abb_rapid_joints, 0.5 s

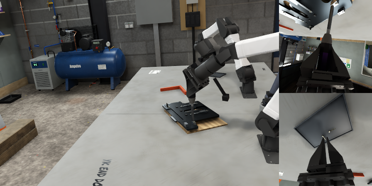R joints -55 32 85 64 90 -97, 258 -660 29, 0 0 -100, -66 75 0, 9. L joints 28 -27 131 24 90 0, 345 152 156, 70 -37 -61, 46 89 0, 30. Camera 276 1222 540, 25 -91 -32, -97 -23 -10
T_ROB_R: MoveAbsJ [-55.1,31.7,84.8,63.7,90.0,-96.5], vmax, fine, tool0;
T_ROB_R: g_MoveTo 8.8;
T_ROB_L: MoveAbsJ [27.5,-26.5,130.5,23.6,90.0,0.0], vmax, fine, tool0;
T_ROB_L: g_MoveTo 29.7;

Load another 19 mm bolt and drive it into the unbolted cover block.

T_ROB_R: MoveAbsJ [-54.6,31.3,85.9,62.6,90.0,-104.0], vmax, fine, tool0;
T_ROB_L: g_MoveTo 19.2;
